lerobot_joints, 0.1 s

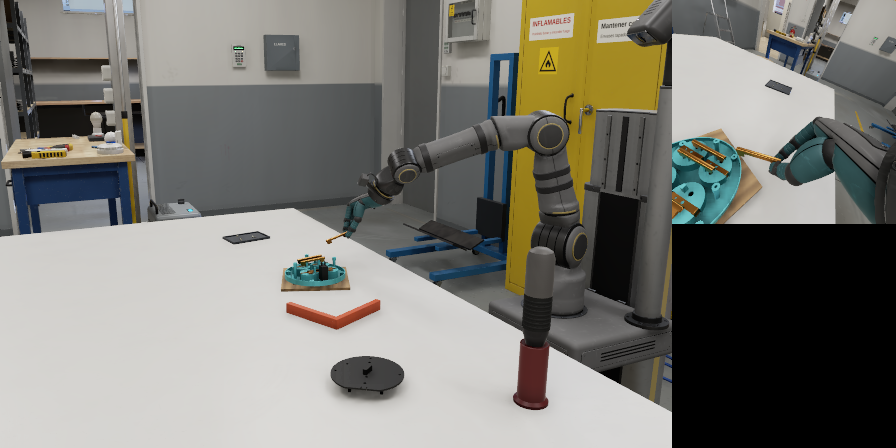R joints -17 8 -41 104 -31 39 95, 493 -231 88, 43 3 -90, 1 -100 -3, 0, tips 13 32 104, 14 45 106, 6 37 54. Torso joints 310. Base. Camera 1077 1048 448, -39 -89 -23, -92 40 -1
{"j1.pos": -17.0, "j2.pos": 7.6, "j3.pos": -40.9, "j4.pos": 103.9, "j5.pos": -30.8, "j6.pos": 38.8, "j7.pos": 94.9, "grip.pos": 0, "thumb_x.pos": 13.0, "thumb_y.pos": 31.8, "thumb_z.pos": 104.0, "index_x.pos": 13.7, "index_y.pos": 44.8, "index_z.pos": 105.5, "middle_x.pos": 5.7, "middle_y.pos": 37.5, "middle_z.pos": 54.4, "t1.pos": 310.4, "forward.pos": 0.0, "left.pos": 0.0, "turn_left.pos": 0.0}

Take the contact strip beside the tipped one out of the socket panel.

{"j1.pos": -10.6, "j2.pos": 11.8, "j3.pos": -41.4, "j4.pos": 103.6, "j5.pos": -24.2, "j6.pos": 29.8, "j7.pos": 90.3, "grip.pos": 0, "thumb_x.pos": 14.2, "thumb_y.pos": 38.3, "thumb_z.pos": 101.9, "index_x.pos": 14.6, "index_y.pos": 37.5, "index_z.pos": 102.8, "middle_x.pos": 5.7, "middle_y.pos": 37.5, "middle_z.pos": 54.3, "t1.pos": 310.4, "forward.pos": -0.1, "left.pos": -0.2, "turn_left.pos": 0.0}
